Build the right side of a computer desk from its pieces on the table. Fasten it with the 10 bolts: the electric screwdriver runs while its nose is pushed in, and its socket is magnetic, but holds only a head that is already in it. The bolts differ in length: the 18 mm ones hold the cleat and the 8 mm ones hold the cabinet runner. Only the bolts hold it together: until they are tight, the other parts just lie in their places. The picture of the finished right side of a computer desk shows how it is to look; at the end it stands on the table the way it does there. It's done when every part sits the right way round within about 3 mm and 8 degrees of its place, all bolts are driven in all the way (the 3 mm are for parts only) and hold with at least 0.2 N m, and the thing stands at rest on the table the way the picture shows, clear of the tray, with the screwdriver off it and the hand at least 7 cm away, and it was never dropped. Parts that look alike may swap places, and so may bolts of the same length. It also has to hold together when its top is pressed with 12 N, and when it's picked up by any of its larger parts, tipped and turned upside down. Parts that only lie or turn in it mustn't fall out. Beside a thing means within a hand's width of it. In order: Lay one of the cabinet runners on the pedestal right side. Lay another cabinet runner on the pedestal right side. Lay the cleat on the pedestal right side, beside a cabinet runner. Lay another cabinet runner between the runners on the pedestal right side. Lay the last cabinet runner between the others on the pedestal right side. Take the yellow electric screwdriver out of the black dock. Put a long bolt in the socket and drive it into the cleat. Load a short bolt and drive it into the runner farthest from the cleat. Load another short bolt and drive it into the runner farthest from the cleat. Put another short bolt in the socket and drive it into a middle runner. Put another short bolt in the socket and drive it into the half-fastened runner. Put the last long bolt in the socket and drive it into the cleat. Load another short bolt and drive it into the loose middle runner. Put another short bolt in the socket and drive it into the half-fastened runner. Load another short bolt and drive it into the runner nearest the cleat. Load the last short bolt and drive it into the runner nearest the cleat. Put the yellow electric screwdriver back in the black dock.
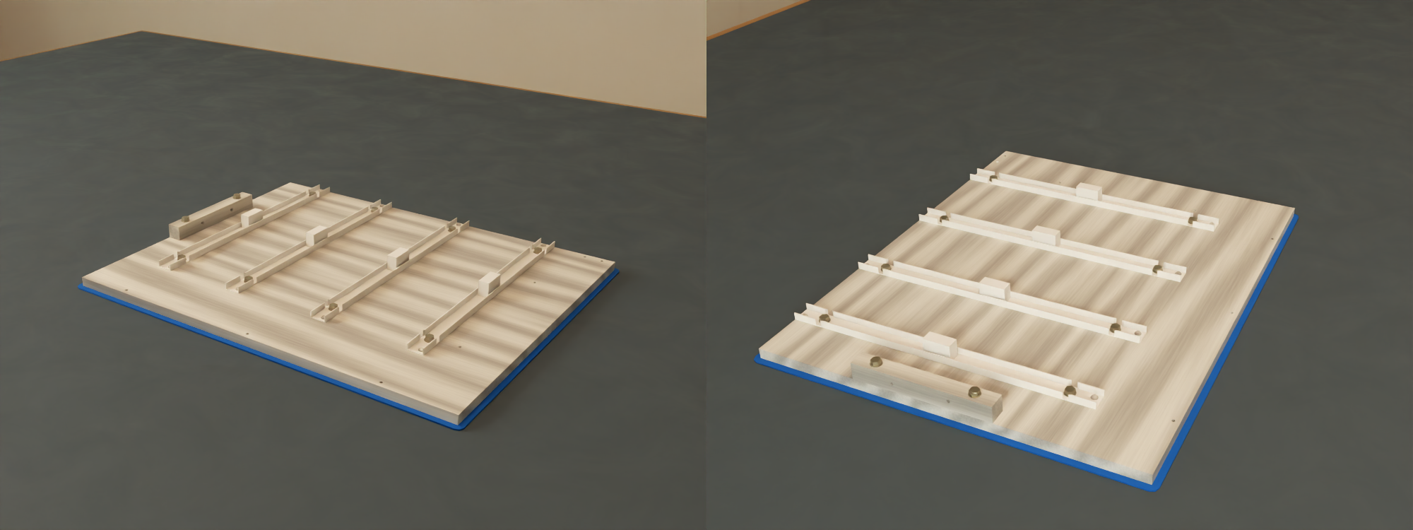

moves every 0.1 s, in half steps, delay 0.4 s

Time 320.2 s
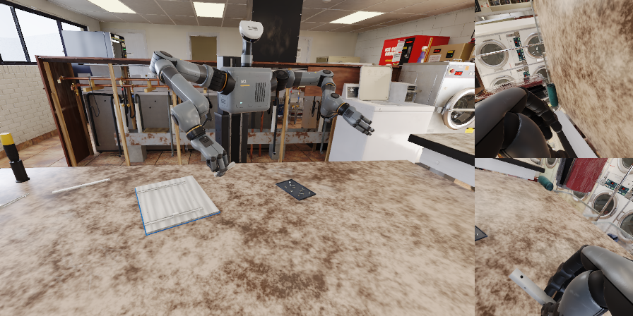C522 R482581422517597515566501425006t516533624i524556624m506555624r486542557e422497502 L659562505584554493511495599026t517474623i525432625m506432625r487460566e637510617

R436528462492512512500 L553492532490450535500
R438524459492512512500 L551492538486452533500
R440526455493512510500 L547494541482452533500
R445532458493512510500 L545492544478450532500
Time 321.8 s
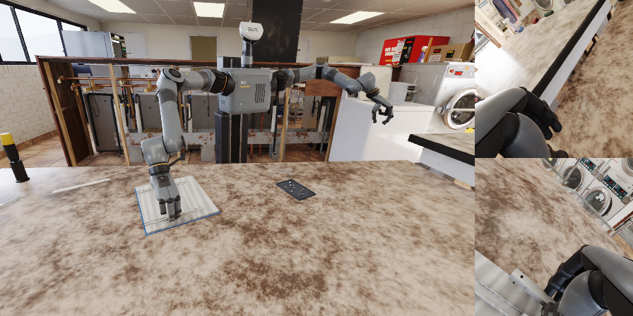C522 R450609399500600500548500412006t516533624i524556624m506555624r486542557e431513493 L688558536500600500409500540026t517474623i525432625m506432625r487460566e632499631

hold
hold
hold
hold
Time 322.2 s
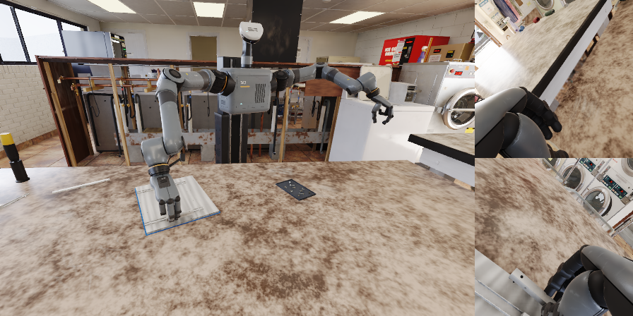C522 R450609399500600500548500412006t516533624i524556624m506555624r486542557e431513493 L688558536500600500409500540026t517474623i525432625m506432625r487460566e632499631

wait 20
Rm500492496
hold
hold
hold
hold
hold
hold
Rt501512497
hold
hold
Rt501513496
hold
hold
hold
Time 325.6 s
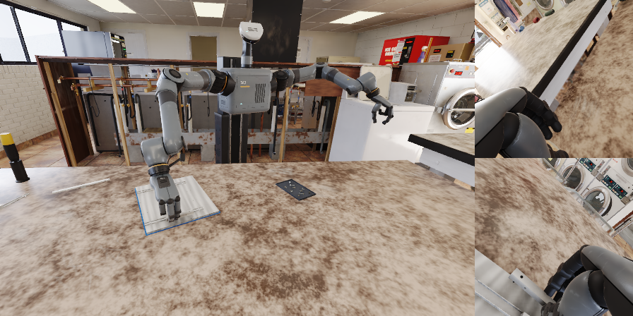C522 R450609399500600500548500412006t516532624i524556624m506554624r486542557e431513493 L688558536500600500409500540026t517474623i525432625m506432625r487460566e632499631

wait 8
R503502499497498501500
R505508498495494502500
R508514497494492504500
R506514496496494505500
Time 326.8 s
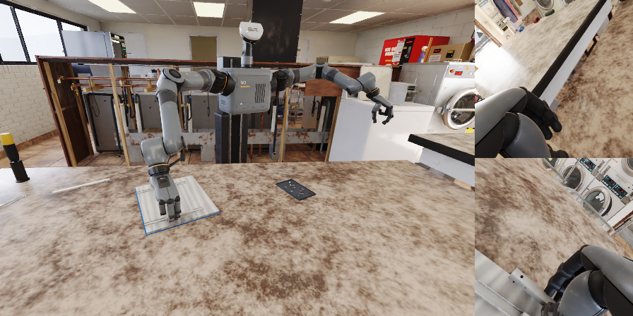C522 R450609399500600500548500412006t517533624i524556624m506554624r486542557e431513493 L688558536500600500409500540026t517474623i525432625m506432625r487460566e632499631

R505512498496496503500
R503510499
R502506501 L500498500
hold
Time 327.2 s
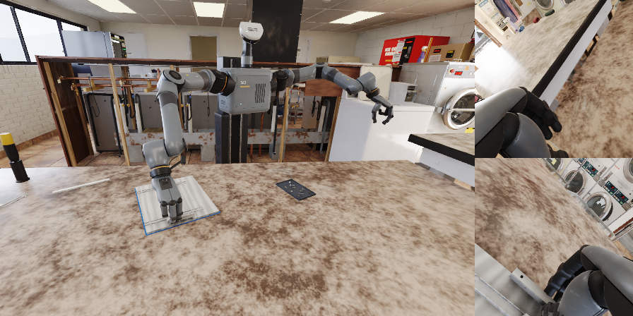C522 R451611398498600496552498414006t517533624i524556624m506554624r486542557e431515493 L688558536500600500409500540026t517474623i525432625m506432625r487460566e632499631

hold
hold
hold
hold
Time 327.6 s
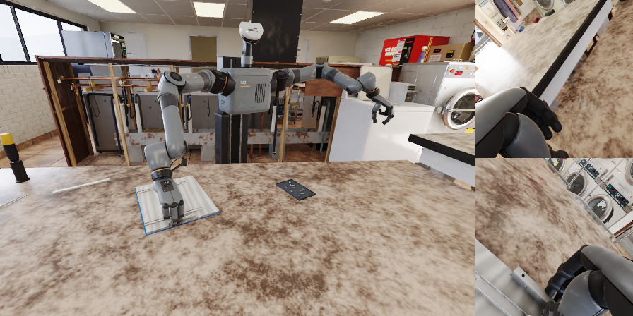C522 R452612398498600495553497415002t516535623i524555624m506553623r486542557e432516492 L688557536500600500409500540026t517474623i525432625m506432625r487460566e632499631

Ri500495499
Rt501508498
Rm500494497
Rt502511496m500495498
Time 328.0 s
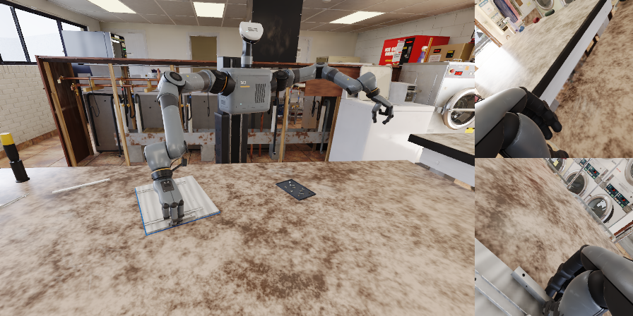C522 R452613398498600495553497415000t516536623i524554623m506552623r486542557e432516492 L688557536500600500409500540026t517474623i525432625m506432625r487460566e632499631

hold
hold
Rt502510497
hold
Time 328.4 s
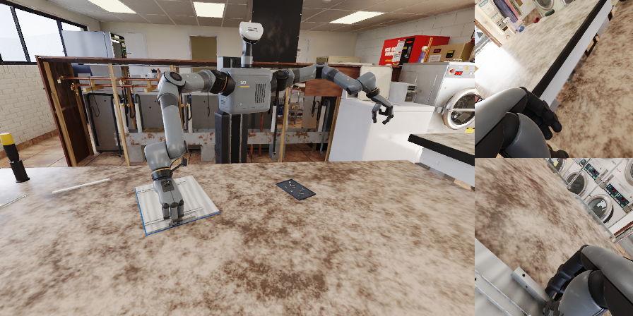C522 R452613398498600495553497415000t516536623i524553624m506552623r486542557e432516492 L688557536500600500409500540026t517474623i525432625m506432625r487460566e632499631

Rt501510497
hold
hold
hold
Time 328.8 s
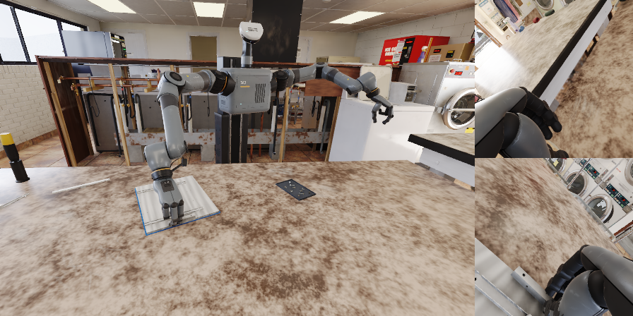C522 R452613398498600495553497415000t517537622i524554624m506553624r486542557e431516492 L688557536500600500409500540026t517474623i525432625m506432625r487460566e632499631

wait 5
Rm500494497
Ri500494498
hold
hold
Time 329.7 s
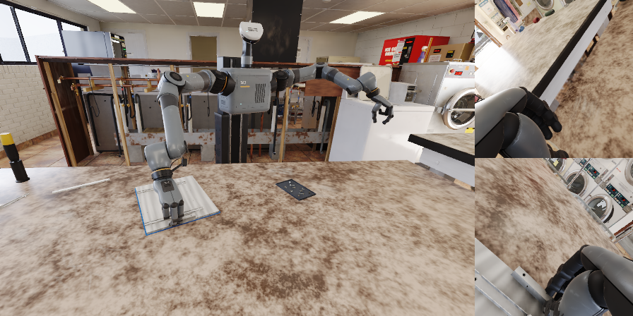C522 R452613398498600495553497415000t516537622i524554624m506553624r486542557e432516492 L688557536500600500409500540026t517474623i525432625m506432625r487460566e632499631

hold
hold
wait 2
Rt501511497m500494498
hold
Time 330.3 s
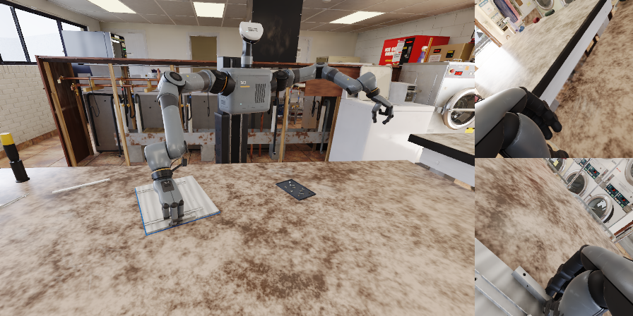C522 R452613398498600495553497415000t516537622i524554624m506553624r486542557e432516492 L688557536500600500409500540026t517474623i525432625m506432625r487460566e632499631

hold
hold
hold
hold
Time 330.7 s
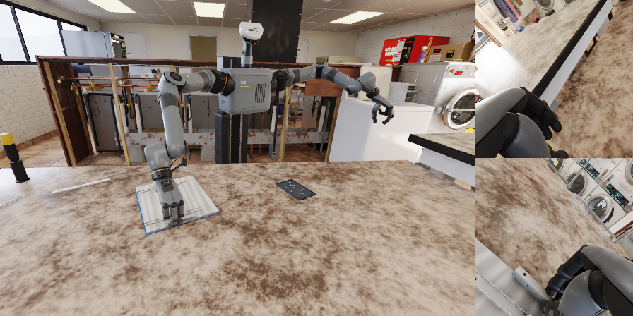C522 R452613398498600495553497415000t517537623i524554625m506552624r486542557e432516492 L688557536500600500409500540026t517474623i525432625m506432625r487460566e632499631

hold
Rm500493497
hold
Rt501512496
hold
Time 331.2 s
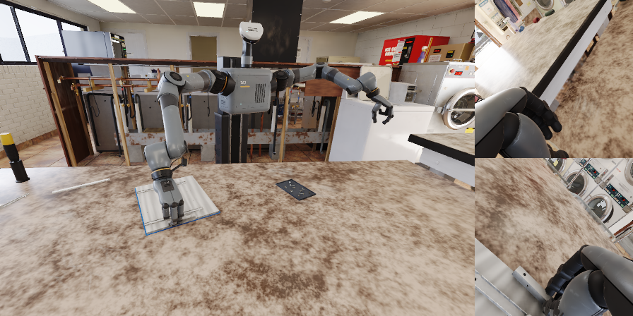C522 R452613398498600495553497415000t517537623i524554625m506553625r486542557e432516492 L688557536500600500409500540026t517474623i525432625m506432625r487460566e632499631

hold
Ri499493497
hold
hold
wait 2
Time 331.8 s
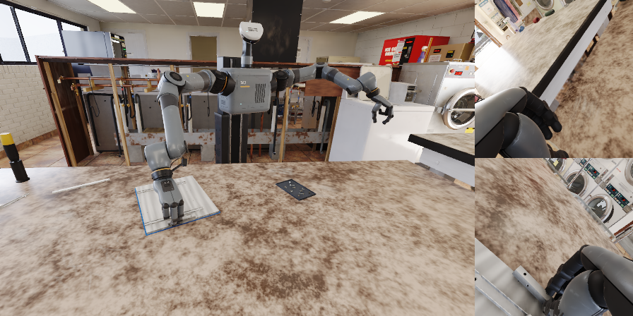C522 R452613398498600495553497415000t517538623i524554625m506552625r486542557e432516492 L688557536500600500409500540026t517474623i525432625m506432625r487460566e632499631

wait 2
R498502499500498500500
R497502501
R497502501500498500500
R498502499500498500500t502511496m500493496
